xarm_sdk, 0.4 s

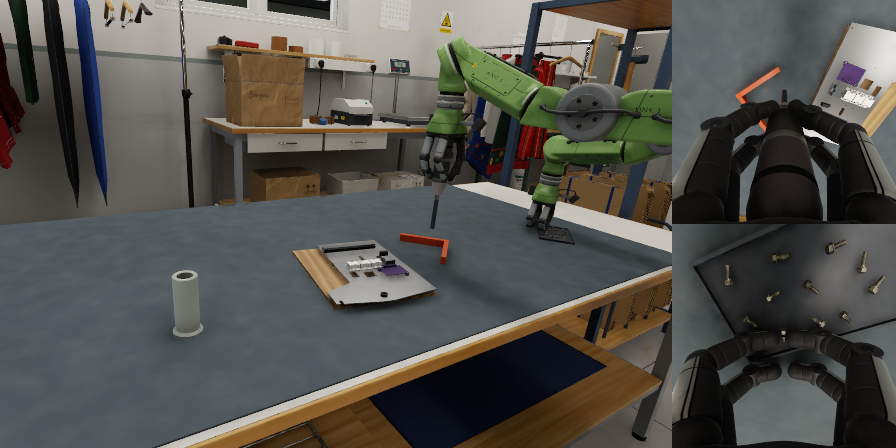R 629 -245 1, 5 2 -100, -35 94 0, 5, tips 18 -11 130, 18 11 130, -18 11 131, -18 -10 130. L 573 272 219, 0 0 -100, -15 99 0, 8, tips 20 11 144, 18 -13 145, -18 -14 145, -18 15 145. Base. Camera -129 989 404, 81 -50 -31, -51 -86 6
right.set_servo_cartesian([629.2, -245.0, 0.9, 179.9, 2.8, -159.7])
right.set_gripper_position(35)
right.move_thumb(18.4, -10.7, 130.1)
right.move_index(18.4, 10.5, 130.3)
right.move_middle(-18.4, 11.0, 130.7)
right.move_ring(-18.4, -10.5, 130.2)
left.set_servo_cartesian([573.3, 272.4, 218.7, 179.8, 0.0, -171.4])
left.set_gripper_position(52)
left.move_thumb(19.9, 11.1, 144.4)
left.move_index(18.4, -12.7, 144.6)
left.move_middle(-18.4, -13.5, 144.6)
left.move_ring(-18.4, 14.6, 144.8)
base.move(0.0, 0.0, 0.0)

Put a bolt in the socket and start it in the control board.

right.set_servo_cartesian([628.4, -245.2, -1.2, 179.9, 2.8, -159.7])
right.set_gripper_position(1)
right.move_thumb(18.4, -7.1, 131.0)
right.move_index(18.4, 7.5, 131.1)
right.move_middle(-18.4, 7.5, 130.7)
right.move_ring(-18.4, -7.5, 131.2)
left.set_servo_cartesian([573.2, 272.3, 219.9, 179.8, 0.0, -171.4])
left.set_gripper_position(0)
left.move_thumb(18.4, -4.4, 136.8)
left.move_index(18.4, 12.4, 131.0)
left.move_middle(-18.4, 11.9, 130.9)
left.move_ring(-18.4, -11.2, 131.9)
base.move(0.0, -0.2, 0.0)
